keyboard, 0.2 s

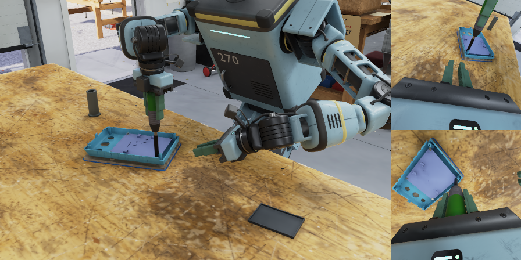R -118 424 988, 0 100 -1, 74 0 -67, 34. L 9 473 859, -82 42 39, 43 0 90, 13. Base. Camera 597, 0 44 90, 100 1 0

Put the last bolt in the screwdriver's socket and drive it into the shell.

R> f3 w1 x10
